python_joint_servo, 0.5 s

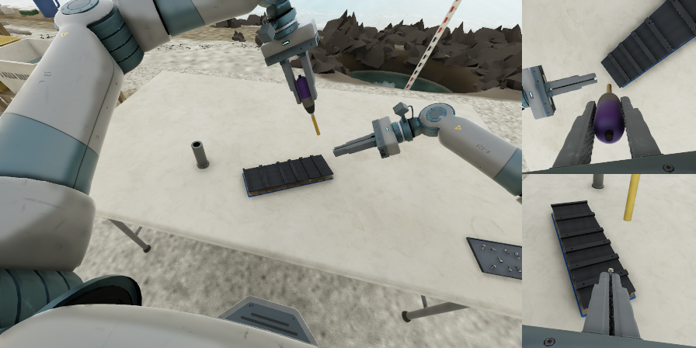R joints 69 43 -72 84 -60 62 -63, 670 -114 861, -2 80 -60, 100 2 -1, 2. L joints 102 25 -89 80 115 -77 52, 680 23 1035, -1 -44 -90, 5 89 -44, 33. Torso joints 612. Base. Head 14 50. Camera 131 18 1333, 62 16 -77, 24 -97 0
right.servo_j([1.210, 0.744, -1.258, 1.470, -1.044, 1.081, -1.104])
right.gripper.move(0.002)
left.servo_j([1.789, 0.444, -1.545, 1.399, 2.007, -1.337, 0.906])
left.gripper.move(0.033)
torso.move(0.612)
base.move(0.000, 0.000, 0.000)
head.move(0.245, 0.873)

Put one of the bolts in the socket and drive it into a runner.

right.servo_j([1.194, 0.712, -1.244, 1.444, -1.032, 1.059, -1.120])
right.gripper.move(0.000)
left.servo_j([1.752, 0.401, -1.568, 1.388, 1.989, -1.260, 0.976])
left.gripper.move(0.000)
torso.move(0.613)
head.move(0.242, 0.874)
